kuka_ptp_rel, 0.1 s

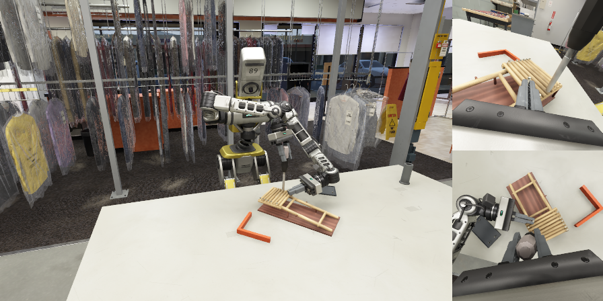R joints 114 14 -107 91 96 -65 51, 503 23 225, 35 17 -92, 42 -91 0, 27. L joints 45 18 -37 55 -68 74 -87, 543 34 75, 0 -96 -27, -100 0 0, 2. Torso joints 349. Base. Camera 1436 -471 630, -92 22 -34, 24 97 -2

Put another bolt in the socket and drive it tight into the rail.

R: PTP_REL {A1 0.65, A2 -0.21, A3 0.89, A4 -0.69, A5 0.87, A6 -1.15, A7 -0.56}
R: GRIP(0.3)
L: PTP_REL {A1 -0.09, A2 0.39, A3 0.09, A4 0.56, A5 0.11, A6 0.09, A7 0.32}
L: GRIP(2.9)
